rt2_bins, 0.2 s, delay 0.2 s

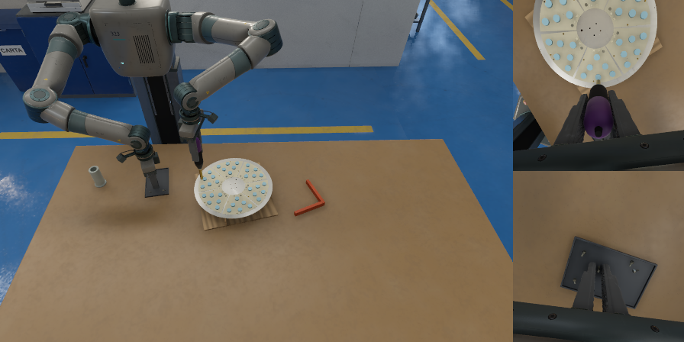R 557 77 15, 0 1 -100, -95 -32 0, 11. L 570 275 195, 0 0 -100, 97 -22 0, 35. Base. Camera 1496 467 1109, -67 2 -74, 3 100 0

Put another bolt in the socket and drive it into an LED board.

0 128 128 128 128 128 128 233 127 128 154 128 128 128 255 128 128 128
